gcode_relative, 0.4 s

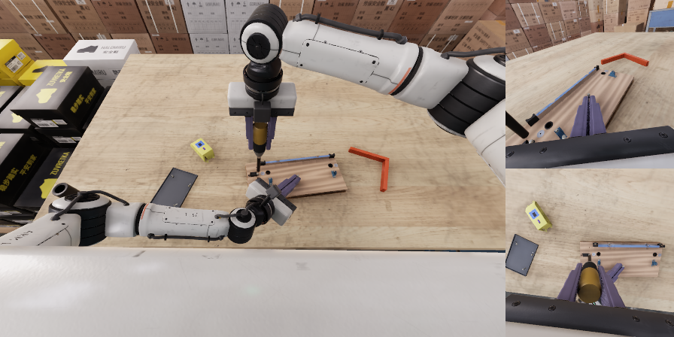R 461 -12 185, 0 0 -100, 1 -100 0, 34. L 433 -128 38, 67 -61 -42, -67 -74 0, 2. Base. Camera 138 1 592, 52 1 -85, 1 -100 0

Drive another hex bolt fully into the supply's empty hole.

T1 G91 G1 X-5.2 Y-39.4 Z32.7 A0.1 B-0.1 C7.6 S24.3
T2 G91 G1 X0.0 Y0.1 Z9.2 A0.0 B0.0 C0.0 S3.1
